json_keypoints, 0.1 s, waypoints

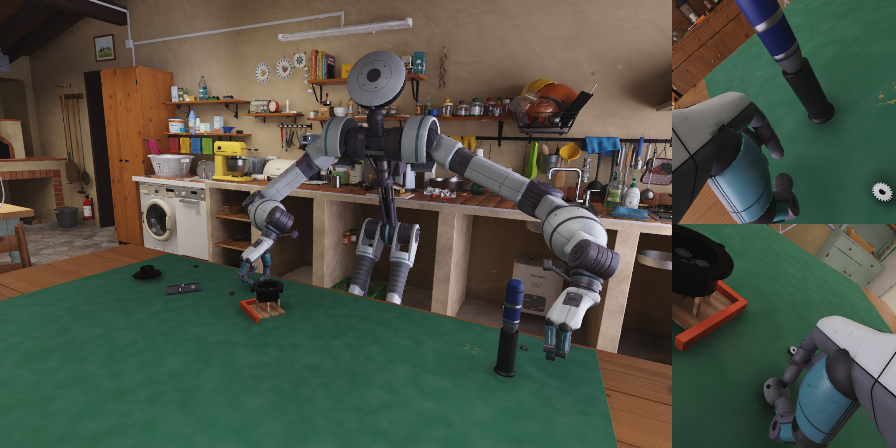R 632 -223 19, 3 -1 -100, 94 -34 3, 9, tips 24 38 135, 26 79 137, 9 55 92. L 675 734 42, 0 0 -100, -97 26 0, 11, tips 24 -36 133, 26 -81 135, 8 -54 93. Base. Camera 1669 665 531, -86 -46 -21, -48 88 2
{"right": {"points": [629.3, -221.9, 139.3, 618.8, -218.4, 19.0, 646.1, -228.2, 19.8], "thumb": [23.6, 37.6, 134.7], "index": [26.0, 79.5, 136.6], "middle": [8.8, 54.7, 92.4]}, "left": {"points": [674.5, 734.6, 161.9, 659.7, 738.2, 41.8, 689.7, 730.1, 41.9], "thumb": [23.9, -35.8, 133.0], "index": [25.9, -80.6, 135.2], "middle": [8.4, -54.0, 92.9]}, "base": [0.0, 0.0, 0.000]}

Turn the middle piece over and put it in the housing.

{"right": {"points": [630.0, -222.2, 138.9, 623.5, -220.2, 18.7, 642.4, -226.7, 19.2], "thumb": [24.6, 37.8, 131.6], "index": [26.9, 71.8, 132.6], "middle": [8.8, 54.7, 91.4]}, "left": {"points": [675.2, 733.3, 161.7, 659.9, 737.1, 41.7, 690.6, 729.0, 41.8], "thumb": [24.2, -35.1, 133.6], "index": [25.9, -81.1, 135.2], "middle": [8.3, -54.1, 93.3]}, "base": [0.9, 0.1, 0.000]}
